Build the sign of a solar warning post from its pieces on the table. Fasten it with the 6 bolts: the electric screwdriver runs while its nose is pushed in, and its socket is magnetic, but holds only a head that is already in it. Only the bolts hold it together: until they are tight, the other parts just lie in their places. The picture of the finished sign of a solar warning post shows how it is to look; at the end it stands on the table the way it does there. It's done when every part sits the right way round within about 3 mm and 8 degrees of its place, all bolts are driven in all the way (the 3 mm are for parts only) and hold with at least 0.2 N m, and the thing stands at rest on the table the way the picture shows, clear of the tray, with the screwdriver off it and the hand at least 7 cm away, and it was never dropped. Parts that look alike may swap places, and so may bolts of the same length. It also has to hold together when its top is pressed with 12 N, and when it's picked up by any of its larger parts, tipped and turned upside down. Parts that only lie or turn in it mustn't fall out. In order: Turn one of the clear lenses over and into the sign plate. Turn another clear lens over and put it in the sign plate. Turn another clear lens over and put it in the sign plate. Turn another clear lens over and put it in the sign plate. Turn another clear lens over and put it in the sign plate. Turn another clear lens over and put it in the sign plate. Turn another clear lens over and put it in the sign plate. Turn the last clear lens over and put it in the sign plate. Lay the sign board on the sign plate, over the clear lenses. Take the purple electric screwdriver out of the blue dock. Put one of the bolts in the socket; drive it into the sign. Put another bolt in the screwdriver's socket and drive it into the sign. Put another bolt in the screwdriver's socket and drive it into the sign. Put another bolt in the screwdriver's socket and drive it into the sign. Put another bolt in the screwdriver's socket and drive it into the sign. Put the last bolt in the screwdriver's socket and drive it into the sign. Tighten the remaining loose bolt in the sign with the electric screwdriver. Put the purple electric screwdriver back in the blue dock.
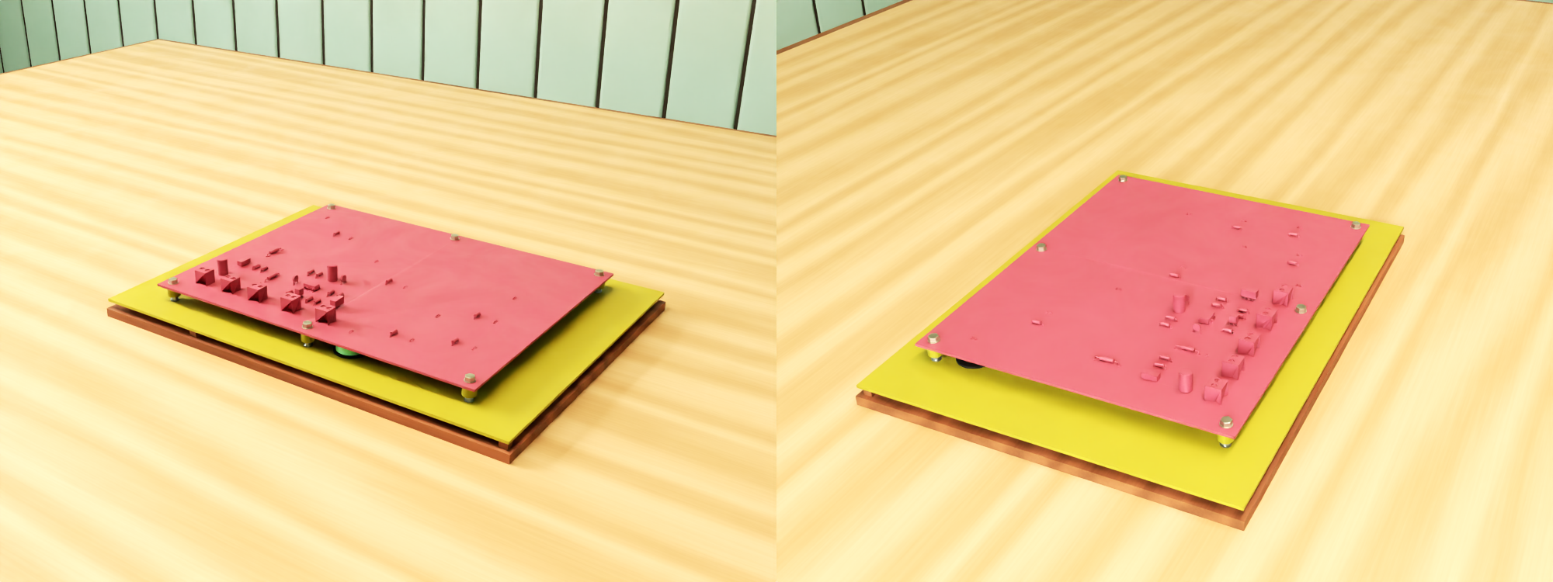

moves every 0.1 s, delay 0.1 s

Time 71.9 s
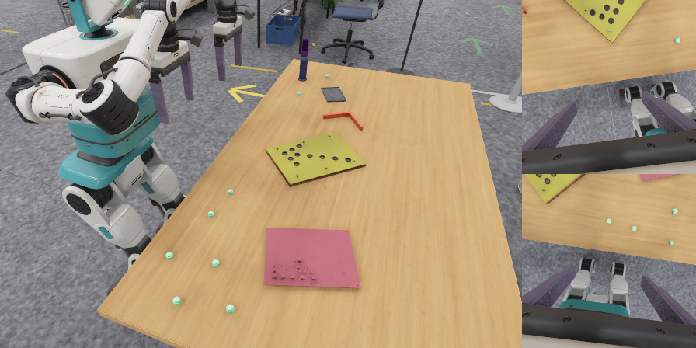C541 R440620462501600501466502406128e425580392 L470625536501600501466502406128e439560603

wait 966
R499501502501500501500
R497502504502501502500
R496503506503501502500e498500498
R494503509505501503500e497499496
R492503512507502505500e498500495
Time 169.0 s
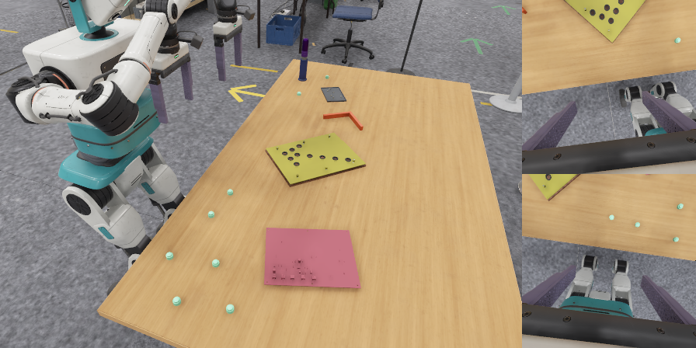C541 R438621464498600506465505407128e425580392 L470625536501600501466502406128e439561603

R490504515508503507500e498501495
R488505518509504508500e497503495
R487503521511505508500e496503494
R486501523513506510500e495503492
R486499525514507511500e495503491
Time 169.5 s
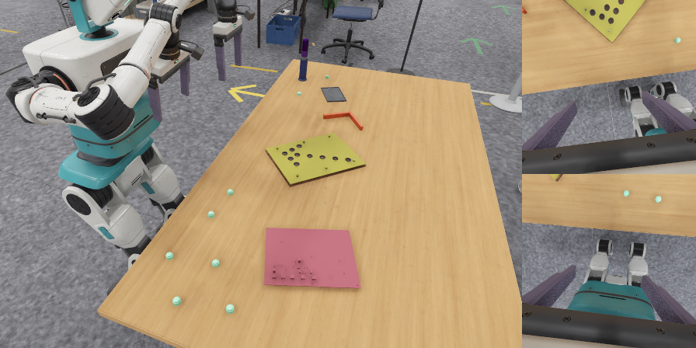C541 R432623474486596523457515411128e423581389 L470625536501600501466502406128e439560603

R487496527515509512500e495504491
R487493529516510514500e494504491
R490489530517512515500e493504490
R494484531518515516500e493504490
R499480531518517518500e492505489
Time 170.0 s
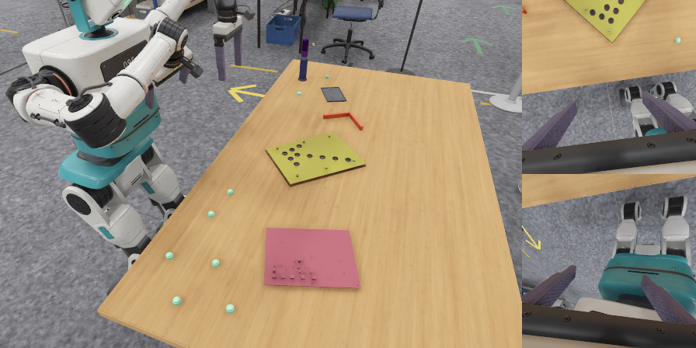C541 R426619490471578555435525429128e420582385 L470625536501600501466502406128e439560603

R506477530518519519500e492506489
R514473527519522521500e491506488
R519469523517526529500e489504487
R519467517513529540500e489502489
R517467511508527547500
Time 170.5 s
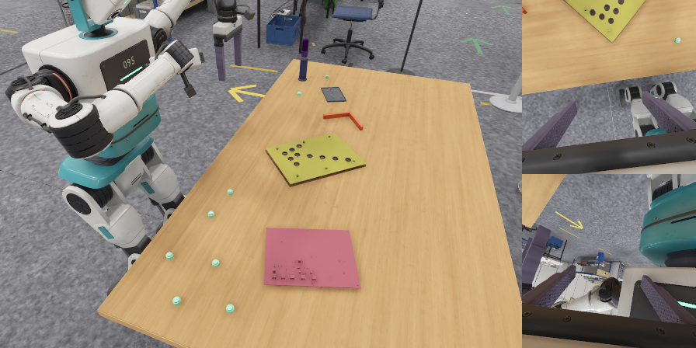C541 R433603505476537590403494477128e415584378 L470625536501600501466502406128e439560603

R514470505505524550500e491496492
R517473502505521552500
R522475500505520554500
R527479497506520556500
R531482494507520556500e489494493
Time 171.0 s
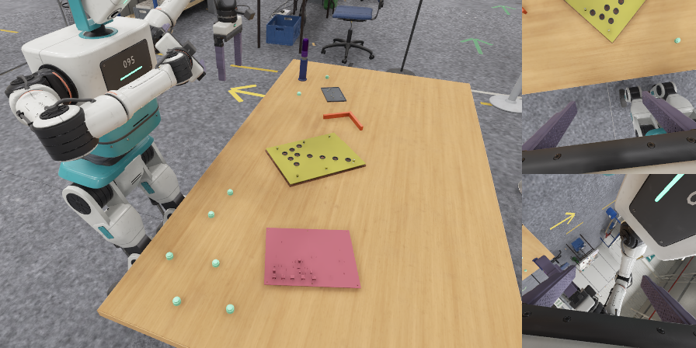C541 R443588506493511599454412506128e410582374 L470625536501600501466502406128e439560603

R534487491508519557500
R537492487510518558500
R538498484512518559500
R538505480513518559500
R538510477514518558500
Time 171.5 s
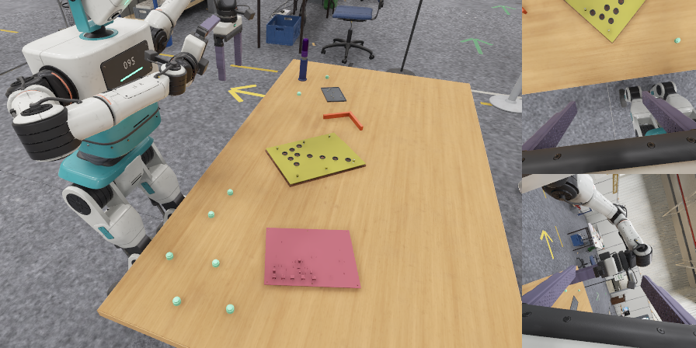C541 R461584500521500598552415489128e405580371 L470625536501600501466502406128e439560603

R541517473515521558500
R547524467511526549500
R548526463501528531500
R542526462490526517500e497489502
R533526461484522512500e499489503
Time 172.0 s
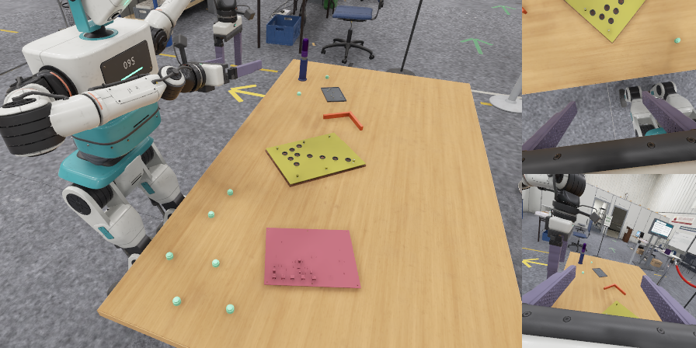C541 R486595482559518579581484443128e401576369 L470625536501600502466502406128e439560603

R522528460482518512500e499489503
R512529460482516513500e499488504
R502529460483515515500e498488504
R494528458484514517500
R487527452488516520500
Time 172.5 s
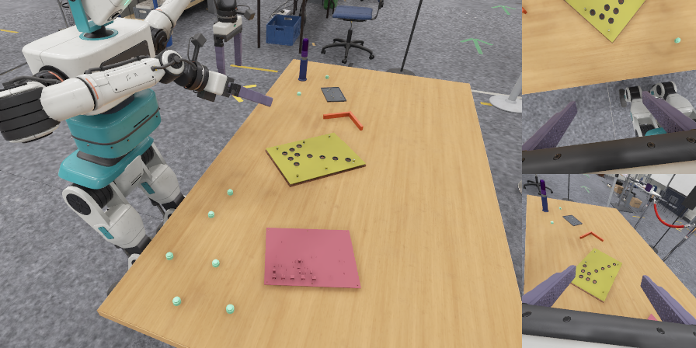C541 R493613458569559542562481424128e399569371 L470625536501600501466502406128e439560603

R481526444493522523500
R474525439498527525500
R468521441501529525500e484491495
R463516446502529523500
R460512454502527522500e484492497
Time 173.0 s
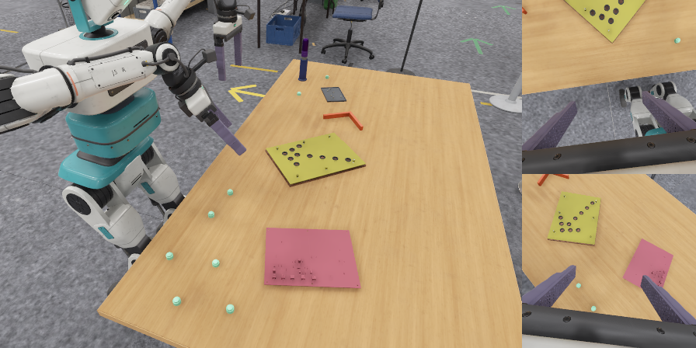C541 R478625426547588511524499403128e390564368 L470625536501600501466502406128e439560603

R459509462502524520500
R461504470501522518500e487493498
R463502475501519517500
R466500480501517515500
R469499485501514513500e491496499
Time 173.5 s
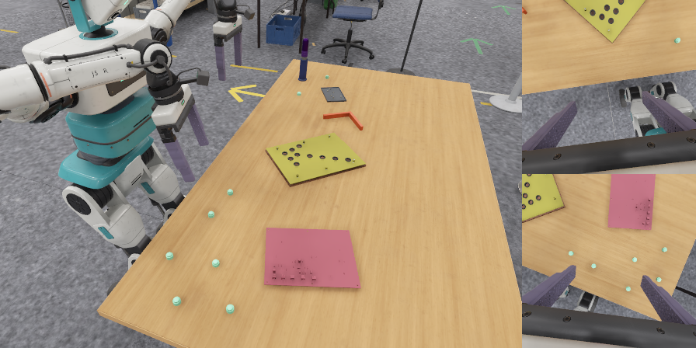C541 R459628411520598502486504401128e384562367 L470625536501600501466502406128e439560603

R474498488501512511500
R479497491501509509500
R483498494500507507500
R488499496500505505500
R493499498500503503500
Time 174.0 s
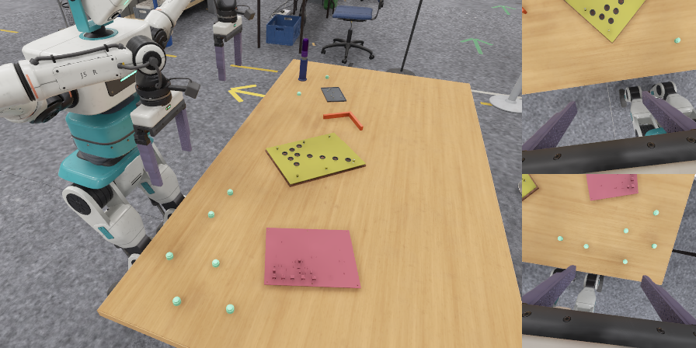C541 R446627406503600501468502405128e380561366 L470625536501600501466502406128e439560603

hold
hold
R500500500
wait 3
L499500499499499500500
L498501497498498501500
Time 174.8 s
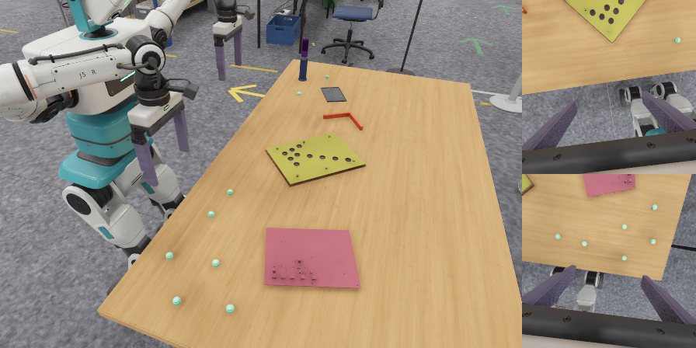C541 R445627405501600501466501406128e379561365 L470625536501600501467501406128e439560603

L496502493495496503500
L494502489492493505500e497503504
L492501485490490506500
L490500480488487507500e494506506
L489499476485484509500e493508507
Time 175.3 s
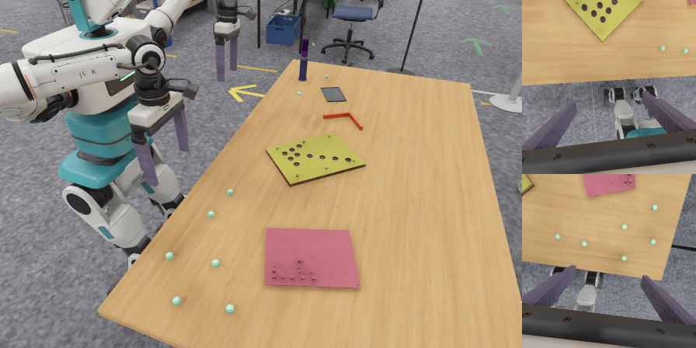C541 R445627405501600501466502406128e379561365 L467626529493599487480486403128e438562605

L489495472483482512500e493510509
L489490469481480514500e494512510
L491485465479477517500e494515511
L494479463477475521500e494517510
L499472462476474524500e494519510
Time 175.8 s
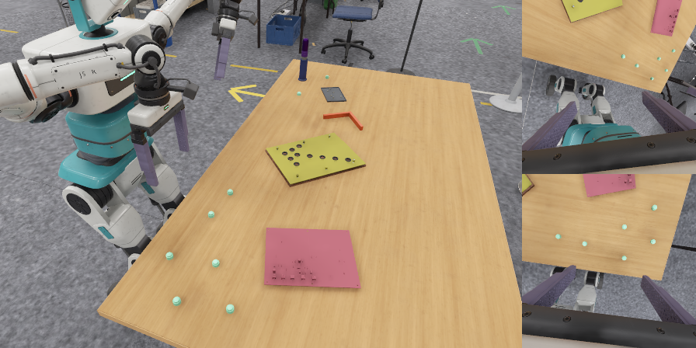C541 R445627405501600501466502406128e379561365 L461620511481583448526454415128e434568610

L506465463475472528500e495521510
L513459467474471533500e496524510
L521454472473471537500e497526509
L530453478473471541500e498528507
Re499498501 L539455486472472546500
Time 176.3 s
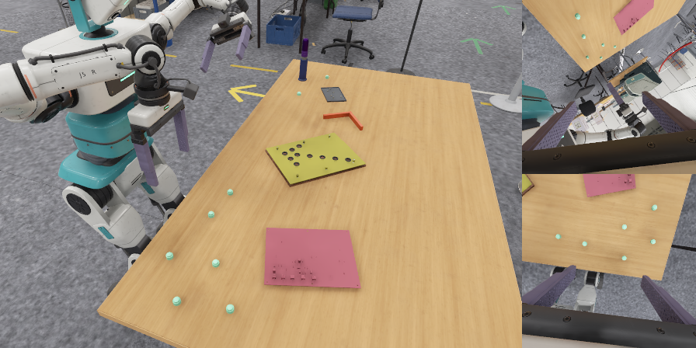C541 R445627405501600501466502406128e379562366 L471593491488528405593471479128e432582616

L547460493472474552500
L554469500472477556500
L558481504472480560500
L556493506472483563500e510529497
L549502505473488565500
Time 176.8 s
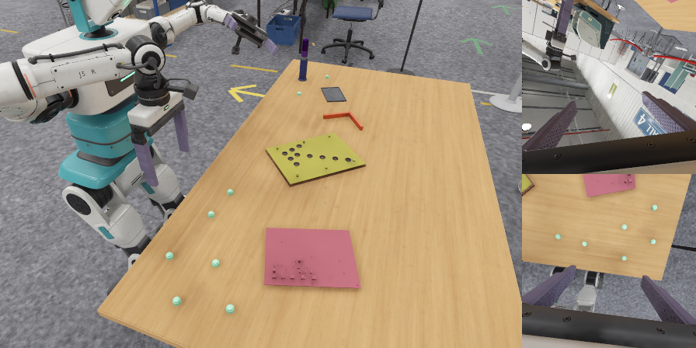C541 R445627405501600501466502406128e379561366 L502579492528483405567574507128e435597616

L540508502473492564500
L531510497474495562500
L521511493476498559500e514506492
L513510490477499556500e515506491
L506516484479501557500
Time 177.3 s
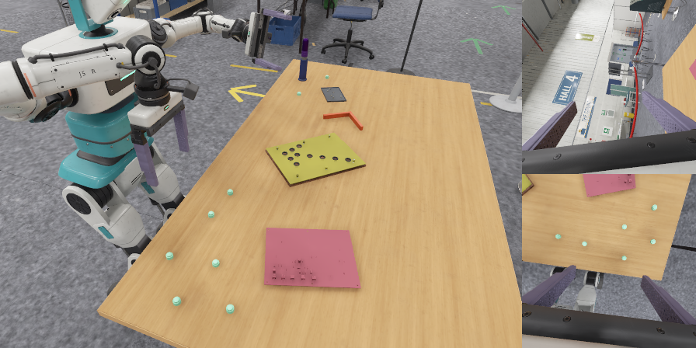C541 R445627405501600501466501406128e379560366 L517585491552489415471591470128e440603613

L500517480484501550500e519502488
L494520477490501545500e520497487
L489523476494502542500e521495485
L484528475498502540500e521493484
L480531477503501537500e521490483
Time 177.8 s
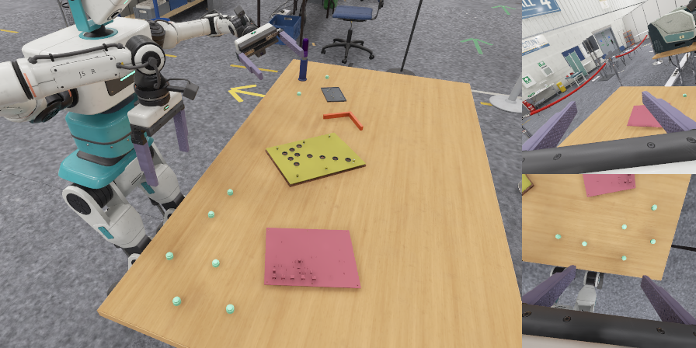C541 R445627405501600501466501406128e379561366 L512599477546522414411516457128e454602604

L477532483508500533500e519486483
Re499502500 L477533490511499530500e517483484
L478533496514497527500e515480485
Re499502500 L480532503516495524500e513479485
L481530509517495521500e510476486
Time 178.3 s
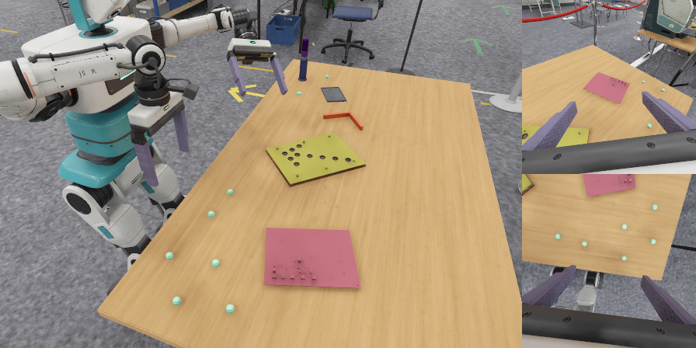C541 R445627405501600501466502406128e379560366 L499618473526561425417475450128e462592595

L483526516518494518500e507477487
L485521520518492516500e506475488
L487518524519491514500e504475488
L488514526518491513500e502475489
L489510528517491511500e500477490
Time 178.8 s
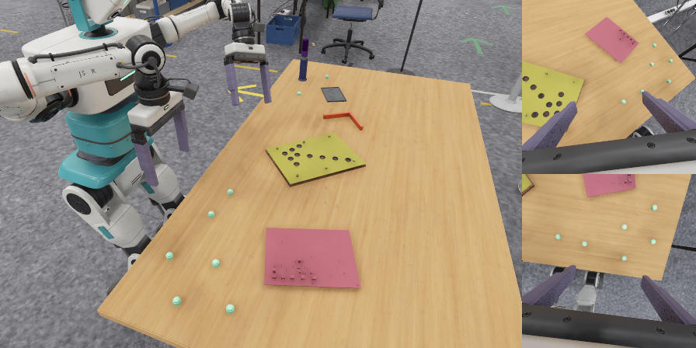C541 R445627405501600501466501406128e379560366 L491629484514586451433472431128e465582590

L490505529517491509500e499477491
L492503529516490508500e497479491
L493500527514490506500e496480493
L493498525513491505500e496482494
L494496523512492505500
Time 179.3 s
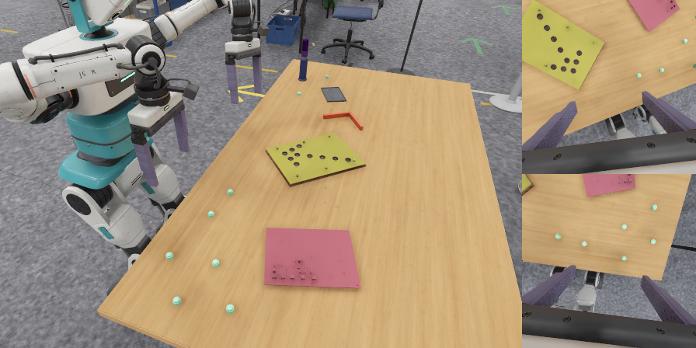C541 R445627405501600501466502406128e379561366 L486631500506598481451486414128e463570586

L495496521510492504500e496486495
L496496518509493503500
L496495515507495502500e496489497
L497496512506496501500
L498497509504497501500
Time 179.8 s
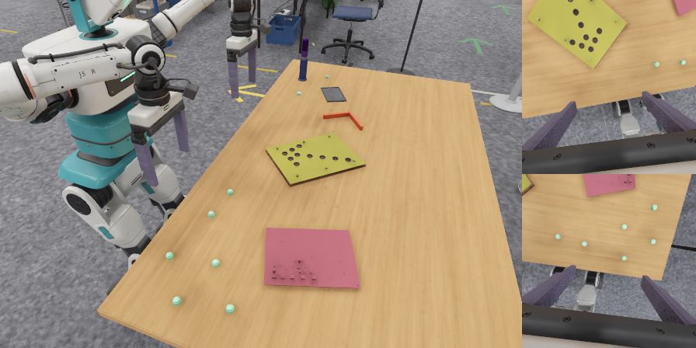C541 R445627405501600501466501406128e379561366 L483628511502600499464500407128e461562584

L499498505502498501500
L499499502
hold
hold
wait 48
R501502502500500500460 L500500499499500501460
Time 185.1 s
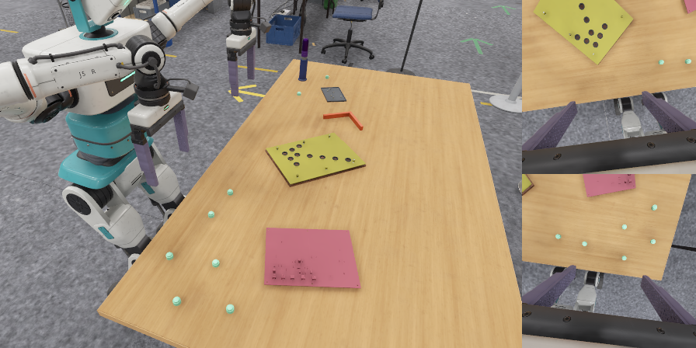C541 R445627405501600501466502406128e379561366 L483627512501600501466501406128e461562584

R504507507500500500460 L501498498495500502460
R507513512500500500460 L501497496490500504460e495508514
R510519517 L500496494486500505460
R513523520500500500460 L501494494484499506460
R514525523500500500460 L501493494483500507460
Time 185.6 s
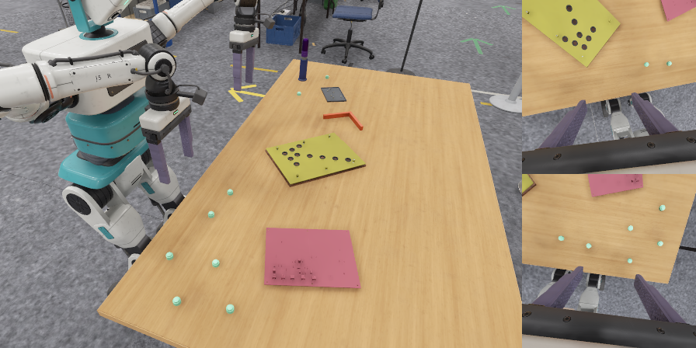C541 R448634411501600501466501406090e384561367 L483626510494599484466483407085e459565589

R514525524501500499460 L501494493482500506460
R514525524501500499478e524502512 L501493493482500506480
R514525523 L501492494483500507500
R514525523 L501493494483500507500
R514525523 L501493494483500506500
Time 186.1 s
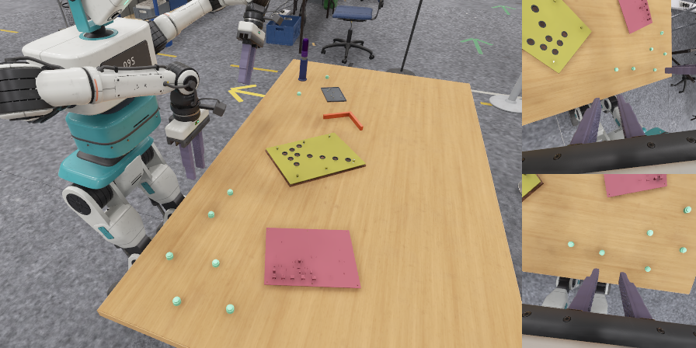C541 R456648424501600501466501406040e399562374 L483621506482586452471449419032e455576599

R514524523 L501491494483500506500
R514524523e525507518 L501491494483500506500
R514525523 L501492495483500507500
R514525523 L501491495483500507500
R514525523 L502491495483500506500
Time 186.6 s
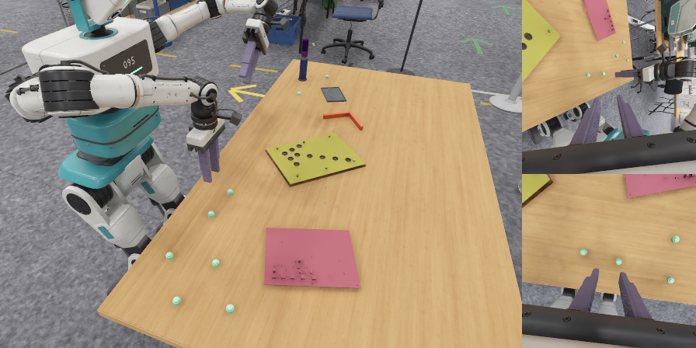C541 R465663439501600501466502406040e417569386 L484616502472560425480420443032e451586605

R514524523 L502491496483500506500
R514525523 L502490496482500507500
R512523521e517512521 L502491496484500506500
R509518515 L501493497488500504500e499512502
R506513511 L500494498491500503500
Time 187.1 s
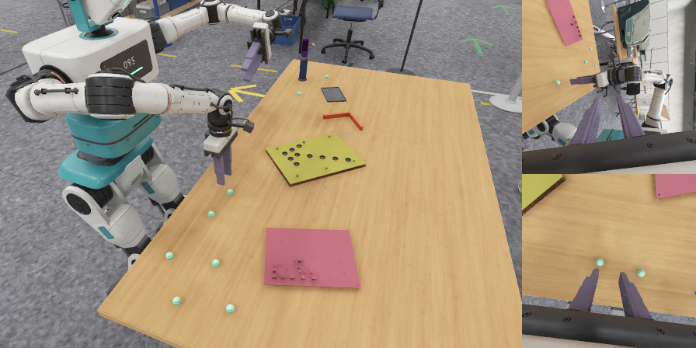C541 R472676450501600502466502406040e427577397 L485610500467532411490405470032e450592607

R505512509 L500495498492500503500
R505513508 L501495498492500503500e501527499
R504513506e506508507 L501496499491500504500
R503512504 L501495499491500504500e500528497
R502513504 L501494499491500503500e499529496
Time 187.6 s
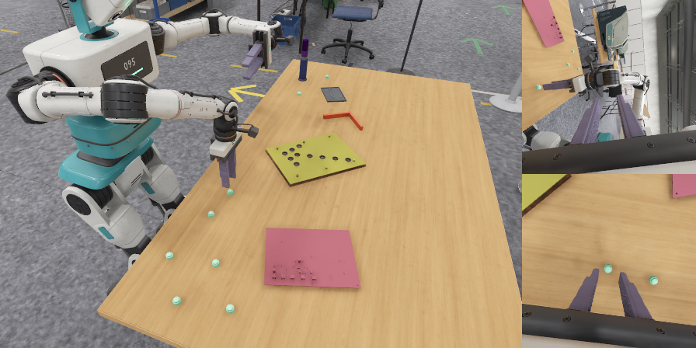C541 R474683454501600502466502406040e430581401 L485607499465515407496401486032e450605606

R501515503 L502496498491500504500e499527495
R501513501 L502495499491500503500e499522495
R500509500 L501496500494500502500
R500504500
hold
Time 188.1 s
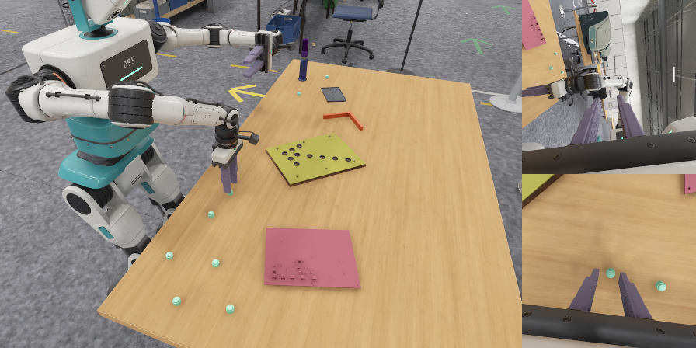C541 R475689455501600502466502406040e432585403 L486605499465502406500400498032e449614605

hold
hold
R500499500
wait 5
R500500500500500500490
R499504499
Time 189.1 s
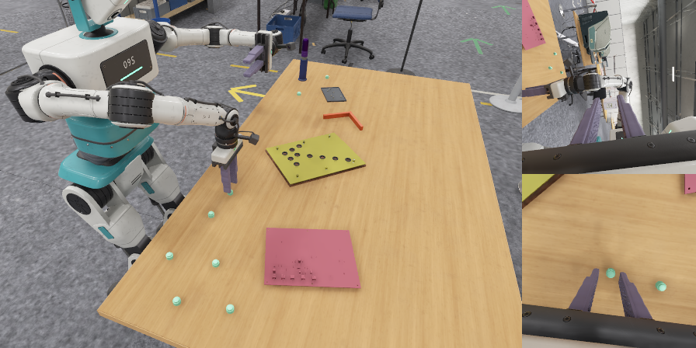C541 R475689455501600502466502406040e432585403 L486605499465502406501400498032e450614605

R498510498
R498512498
R499509499
R499505500
R500503500
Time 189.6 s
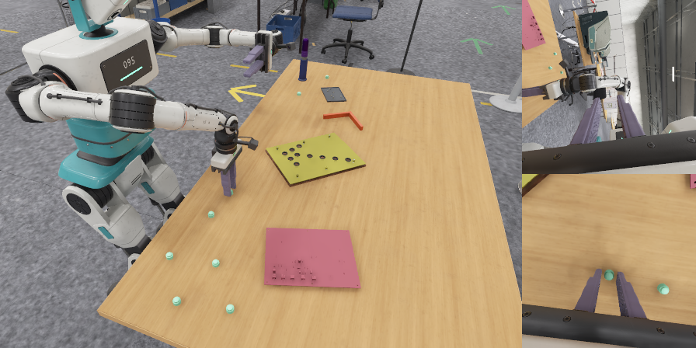C541 R474693454501600502466502406030e432588402 L486605499465502406500400498032e450614605

R500502500
hold
hold
R499500500500500500485
hold
hold
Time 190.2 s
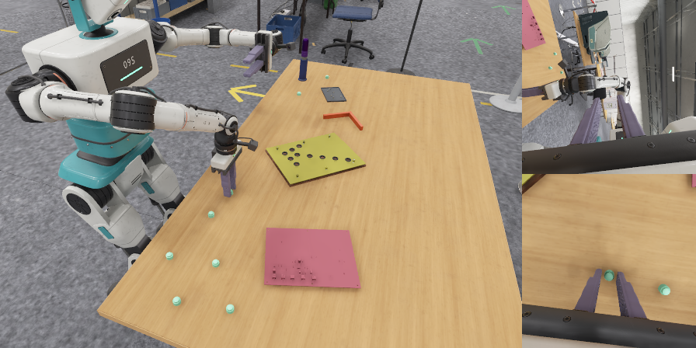C541 R474694454501600502466502406030e432588402 L486605499465502406500400498032e450614605

hold
hold
hold
R501500500500500500495
hold
hold
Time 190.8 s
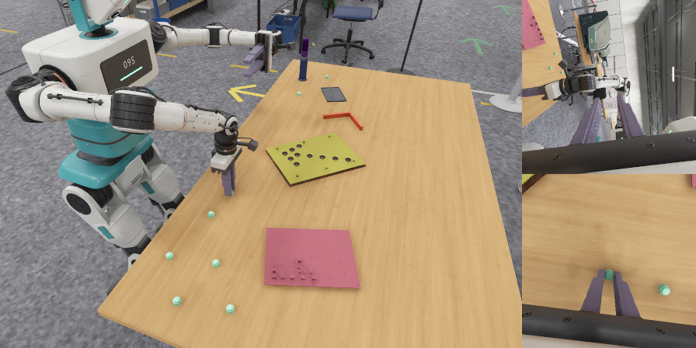C541 R474694454501600502466502406019e432588402 L486605499465502406500400498032e450614605

hold
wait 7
R500495500 L500500499e500504499
R500484500 L499500496
R500471501502500499500e493481492 L497501493e501507498
R500460501506500498500 L496500491
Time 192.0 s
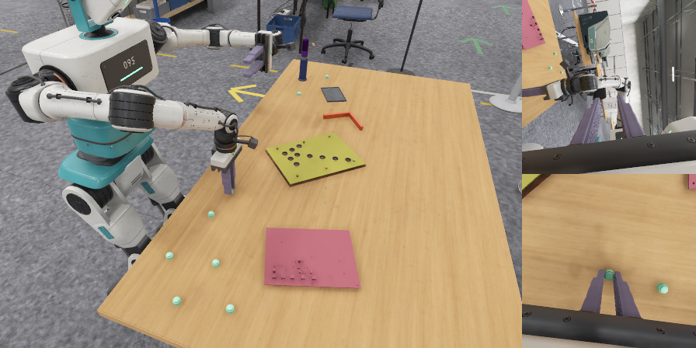C541 R474689454502600502466503406019e430583401 L485605497465502406501400498032e450616604

R500457501511500497500 L496500489e501508496
R500464501515500496500 L495500487e502511493
R500471502517500494500 L494500485e502514492
R499472502517500494500 L494500483e503515491
R499471502517500494500 L494500483e504515490
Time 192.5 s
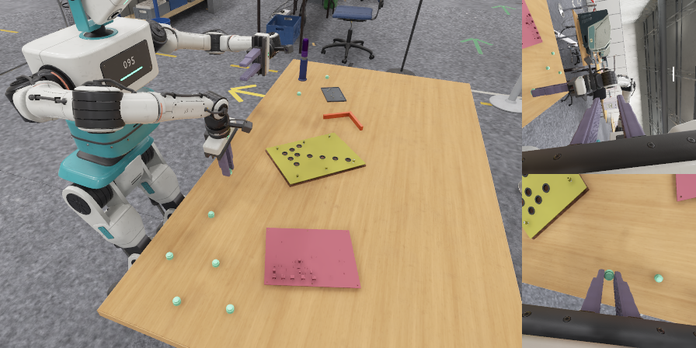C541 R474670455510597524467525409019e420578386 L483605491465502406501400498032e451621601

R500471503517500494500 L494500482e504515489
R500471502517500494500 L493500482e504515488
R500471501518500494500 L493500482e503515487
R499471500518500494500 L493500483
R499471500517500494500 L493500483
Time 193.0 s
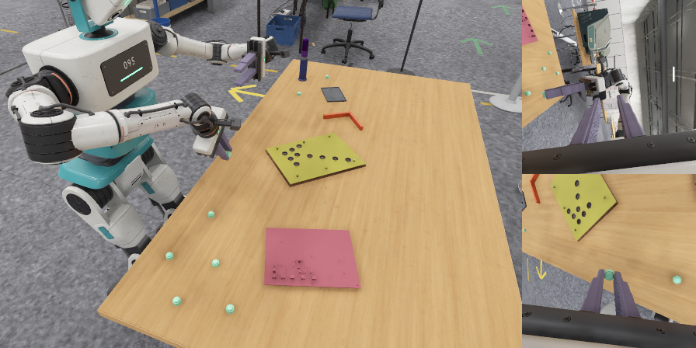C541 R474651456522580556473560425019e402585367 L479605480465502406500400498032e454630593

R499471501517500494500 L494499483
R499470501517499494500 L494499482
R499469501518499494500 L493500482
R499469500518500494500 L493500482
R499469500517500494500 L494500482
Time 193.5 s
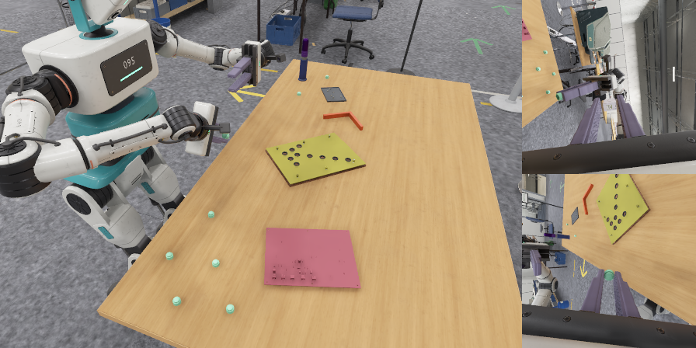C541 R473634456530554579482584449019e389596360 L475605470465502406501400498032e457632588

R499469499517500494500e483516494 L494500483
R499469499518500493500 L494500485
R498468500518500493500e487527498 L495500487
R498468500517500494500e490531501 L496500488
R498469499517499494500 L496500489
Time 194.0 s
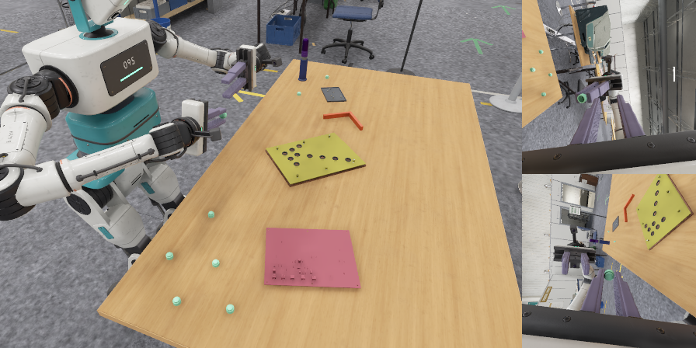C541 R472617455535525590492597476019e382605358 L472605462465502406500400498032e459634584

R498473498516499494500e494526504 L497500491499499500500
R498480499512500496500 L498501494
R499487499507500498500 L499501497
R499494500503500499500e499508502
hold
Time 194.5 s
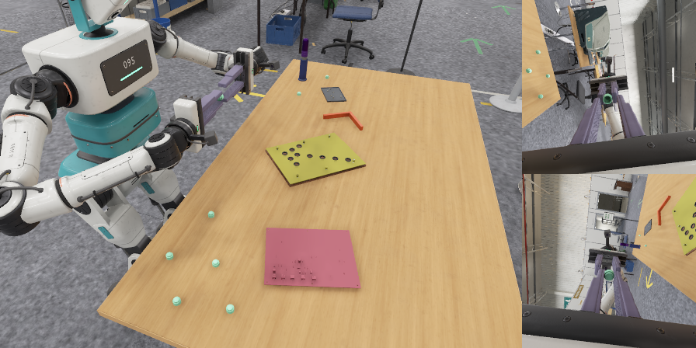C541 R471604454535499594501600500019e379616359 L471605458465501406501400498032e460634582

R500500501
L500500500
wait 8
L500500500500500500496
L499500497
L497500492
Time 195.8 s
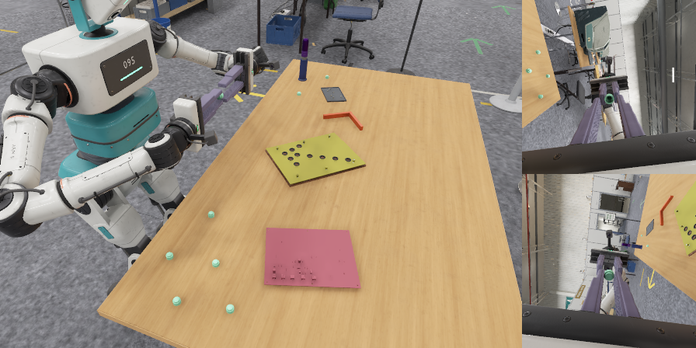C541 R471604454535499594501600501019e379617360 L470605458465501406501400498032e460634582

L496499490500500500506
L496499492
L497500495
L499501497
L500500498
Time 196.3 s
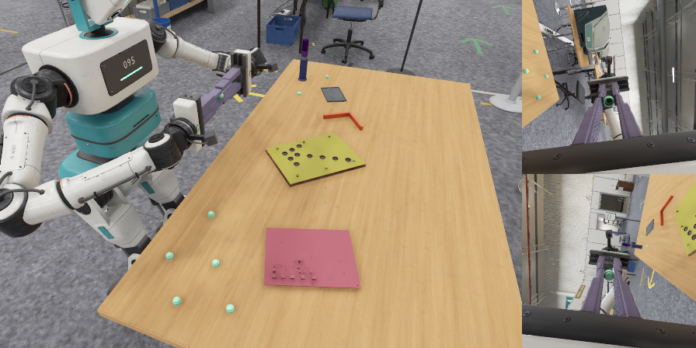C541 R471604454535499594501600501019e379617360 L469605454465501406501400498028e461635579

L500500499
hold
L500500500500500500472
hold
L499500499
hold
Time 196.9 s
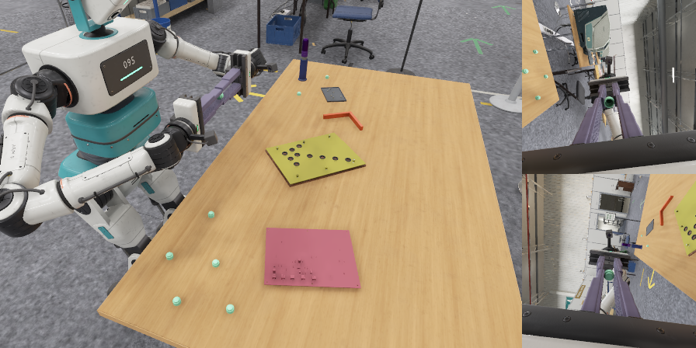C541 R471604454535499594501600501019e379617360 L469605453466501406501400498019e461635578

hold
hold
hold
hold
L500500500
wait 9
R500500500500500500515
R500500500500500500513
hold
hold
hold
hold
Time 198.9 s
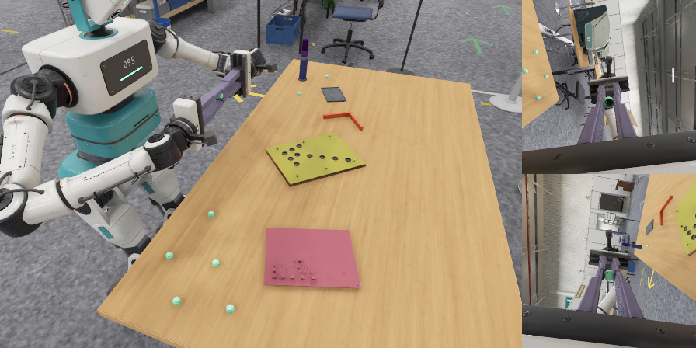C541 R471604454535499594501600501034e379617360 L469605453466501406501400498018e461635578

L500500500
hold
R499501496500500500508 L502501504501500500500
R495504486498500501500e490501498 L507503514502500499500
R493510481494500502500e487501497 L514509520504500497500
R494521485489500504500e492498497 L519521518510500494500
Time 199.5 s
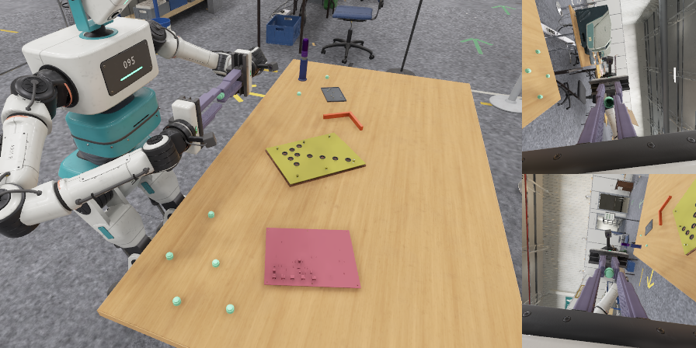C541 R470605450535501593500600498040e376618359 L471606457466504406499400496018e460633582

R497530491485500506500 L523530514515500492500
R498532493483500506500 L524532511516500491500
R497532494482500506500 L524532511516500490500
R497533493482500507500 L524533511516499490500
R497533493483500507500 L524533511517499490500
